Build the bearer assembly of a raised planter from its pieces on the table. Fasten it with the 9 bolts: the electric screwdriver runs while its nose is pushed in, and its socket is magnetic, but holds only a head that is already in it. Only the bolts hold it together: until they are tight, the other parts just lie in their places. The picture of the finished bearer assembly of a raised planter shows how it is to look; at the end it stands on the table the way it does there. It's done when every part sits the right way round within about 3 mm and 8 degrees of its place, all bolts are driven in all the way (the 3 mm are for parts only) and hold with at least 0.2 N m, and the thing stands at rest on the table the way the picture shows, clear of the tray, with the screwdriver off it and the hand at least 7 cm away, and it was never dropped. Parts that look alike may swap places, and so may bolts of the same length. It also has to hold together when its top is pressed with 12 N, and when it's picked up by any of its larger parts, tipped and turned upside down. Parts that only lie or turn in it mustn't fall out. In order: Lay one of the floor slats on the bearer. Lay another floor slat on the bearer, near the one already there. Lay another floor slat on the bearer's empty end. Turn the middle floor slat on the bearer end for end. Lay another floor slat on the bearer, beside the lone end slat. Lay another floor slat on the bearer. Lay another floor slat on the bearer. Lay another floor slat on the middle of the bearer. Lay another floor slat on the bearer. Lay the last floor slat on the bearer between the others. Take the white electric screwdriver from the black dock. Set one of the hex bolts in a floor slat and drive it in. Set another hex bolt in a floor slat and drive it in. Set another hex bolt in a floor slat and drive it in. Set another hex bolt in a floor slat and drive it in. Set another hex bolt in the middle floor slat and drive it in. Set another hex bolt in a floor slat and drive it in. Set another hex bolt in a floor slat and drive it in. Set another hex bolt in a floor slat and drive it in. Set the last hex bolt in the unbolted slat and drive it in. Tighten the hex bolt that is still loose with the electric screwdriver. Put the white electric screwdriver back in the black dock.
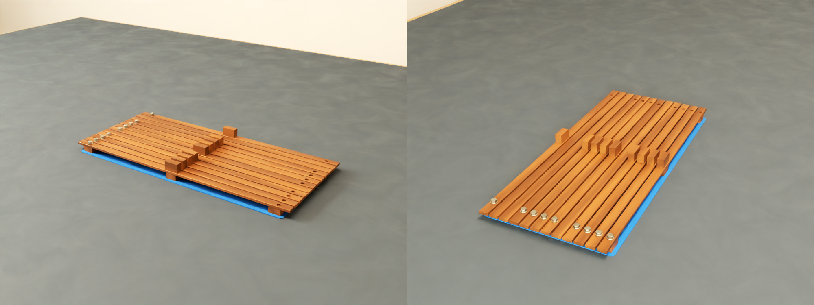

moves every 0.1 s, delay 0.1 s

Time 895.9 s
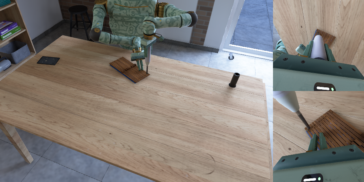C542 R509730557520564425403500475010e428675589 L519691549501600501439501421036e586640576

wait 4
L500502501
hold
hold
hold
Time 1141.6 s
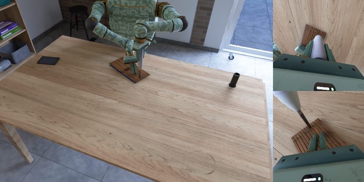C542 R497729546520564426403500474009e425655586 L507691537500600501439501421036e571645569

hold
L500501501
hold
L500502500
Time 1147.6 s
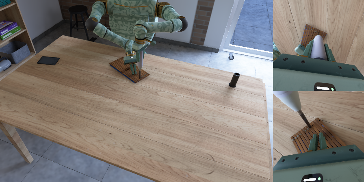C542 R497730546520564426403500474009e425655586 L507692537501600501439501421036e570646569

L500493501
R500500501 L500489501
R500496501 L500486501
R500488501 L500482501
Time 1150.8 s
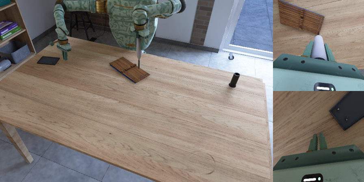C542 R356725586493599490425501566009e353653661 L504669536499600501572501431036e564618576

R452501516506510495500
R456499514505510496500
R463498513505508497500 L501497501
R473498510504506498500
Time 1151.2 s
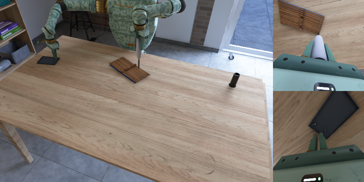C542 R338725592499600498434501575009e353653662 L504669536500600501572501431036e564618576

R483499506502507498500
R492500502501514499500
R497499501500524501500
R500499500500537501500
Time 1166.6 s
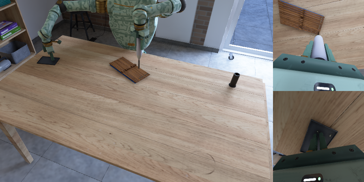C542 R336733593500600501550501413009e353654659 L504669536500600501572501431036e564618576

R501503501
hold
R500501500
hold
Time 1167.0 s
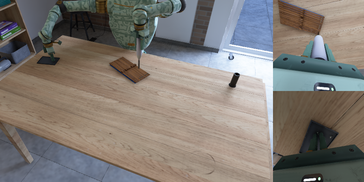C542 R336734593500600501550501414009e353654659 L504669536500600501572501431036e564618576

R500501501
hold
R501501501
R501502501
R500499501
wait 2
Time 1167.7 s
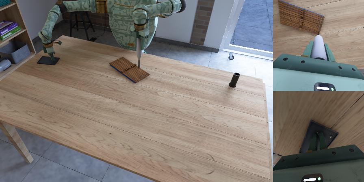C542 R336734593500600501550501414009e353654659 L504669536500600501572501431036e564618576

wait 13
R501500501500500500491
hold
R500499501
hold
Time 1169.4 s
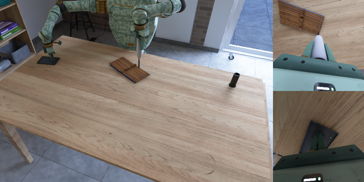C542 R336734593500600501550501414002e353654659 L504669536500600501572501431036e564618576

R500499500
R501494500
R501486500
R505481500500496500500
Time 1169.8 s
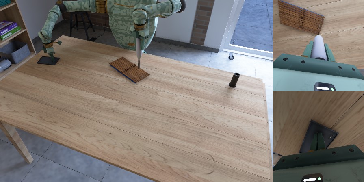C542 R336732593500600501550501414002e353654659 L504669536500600501572501431036e564618576

R511481498502491499500
R518486496504487498500
R522494495505484497500
R524498494505482497500
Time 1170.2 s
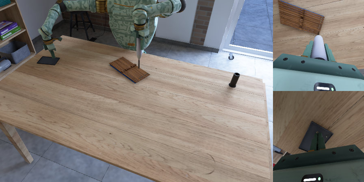C542 R342726592501600504562503422002e353653658 L504669536500600501572501431036e564618576

R524500494506482497500
R524500494506482497500
R524500494505482497500
R524499495505482497500
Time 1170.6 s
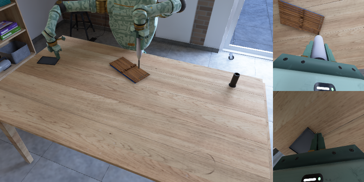C542 R352726589503599513581505442002e354652651 L504669536500600501572501431036e564618576

R524499495505482497500
R524499494505482497500
R523499494505482497500e505495480
R523498495506482498500
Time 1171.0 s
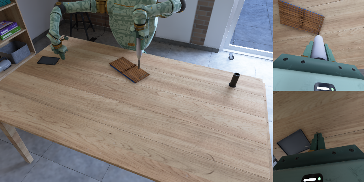C542 R362726587502598521594505466002e356651643 L504669536500600501572501431036e564618576

R523498495505482498500
R524499495505482499500
R523499494505482499500
R522498494506482500500
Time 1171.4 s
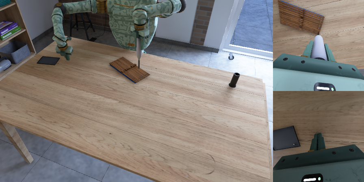C542 R372726584497596529600505493002e359650634 L504669536500600501572501431036e564618576

R523498494506482500500
R523499494505483500500
R522499494505482501500
R522498494505482502500
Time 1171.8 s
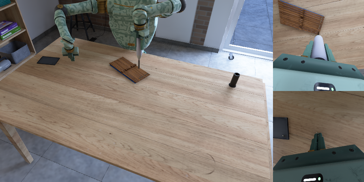C542 R383726581487592536597505523002e364650624 L504669536500600501572501431036e564618576

R522499494505482502500
R522499494505482502500
R521499494505482502500
R521498493505482503500
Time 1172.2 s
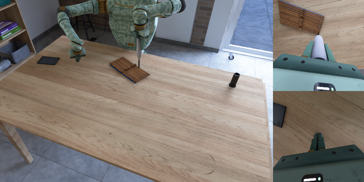C542 R392725578474589537587505549002e371649615 L504669536500600501572501431036e564618576

R521498492505482503500
R522498492505482503500
R522499492504482504500
R521499492504482504500
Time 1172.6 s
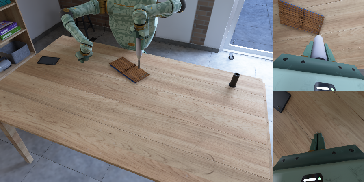C542 R400725575461585535573505568002e380649605 L504669536500600501572501431036e564618576

R521499492503482504500
R521499492503482504500
R522498492503482504500
R523498491503482504500
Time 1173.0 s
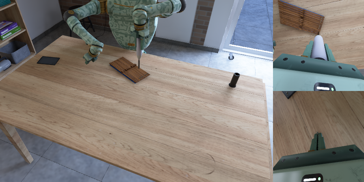C542 R409725571447581527552505585002e390649598 L504669536500600501572501431036e564618576

R522498491502482505500
R522498491501482505500
R522498491501482505500
R522498490501482506500
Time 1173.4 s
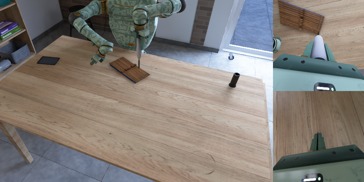C542 R419724567436576514527505596002e400650592 L504669536500600501572501431036e564618576

R522498490501482506500
R522498490500482506500
R522498490500482505500
R523499490500482505500e519508494
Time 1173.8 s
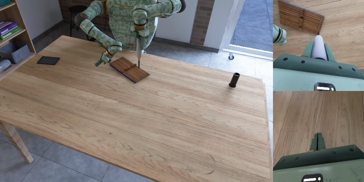C542 R428723562428569496500505600002e410651589 L504669536500600501572501431036e564618576

R523499490499482506500
R523499489498482506500
R524498489498481506500
R524498490498481505500
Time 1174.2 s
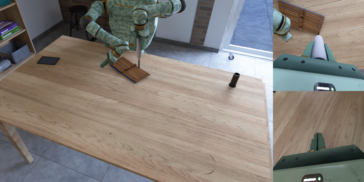C542 R440723557426562473470505595002e419653587 L504669536500600501572501431036e564618576

R524498490498482505500
R525498490498482505500e512511499
R525498489497482505500
R525498489496482504500
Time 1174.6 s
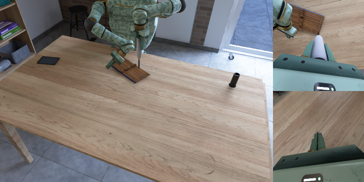C542 R450723552432556452445504584002e424658586 L504669536500600501572501431036e564618576

R526498489496481504500
R526498490496481504500
R526498490496481504500
R526498490495482503500
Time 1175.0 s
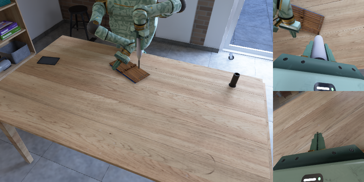C542 R462722548445549432424505565002e427663587 L504669536500600501572501431036e564618576

R527498491495482503500
R527498491495481503500
R527498491495481503500
R527498491494481502500
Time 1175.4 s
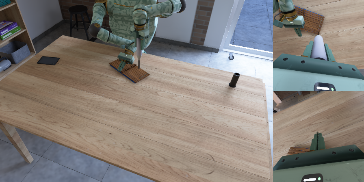C542 R472721544460542418411505546002e429666587 L505669536500600501572501431036e564618576

R527498491494481502500
R527498491495481502500
R527498491495482501500
R527498491494482501500
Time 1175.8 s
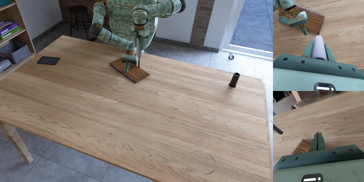C542 R484721540483534407402504520002e432664587 L504669536500600501572501431036e564618576

R527498492494481502500e503495500
R528498492495481502500e497501501
R527498493495481501500e495505501
R525498494495483501500e494506500
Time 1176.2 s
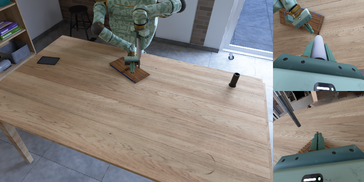C542 R498720536510524404401502490002e433664587 L504669536499600501572501431036e564618576

R521498495496485501500e495505500
R514498497497489501500
R506499499
hold
